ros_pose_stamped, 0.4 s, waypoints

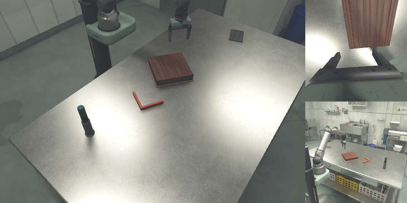R 625 38 181, 0 0 -100, -59 -81 0, 100. Base. Camera 1252 -958 933, -42 51 -75, 77 64 0
pose: {position: {x: 0.6247, y: 0.0381, z: 0.1810}, orientation: {x: 0.951, y: -0.310, z: 0.000, w: 0.002}}
gripper: {position: 0.1001}
base: {forward: 0.0000, left: 0.0000, turn_left: 0.000}

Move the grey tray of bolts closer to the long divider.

pose: {position: {x: 0.6250, y: 0.0386, z: 0.1809}, orientation: {x: 0.951, y: -0.310, z: 0.000, w: 0.002}}
base: {forward: 0.0002, left: 0.1062, turn_left: -0.002}
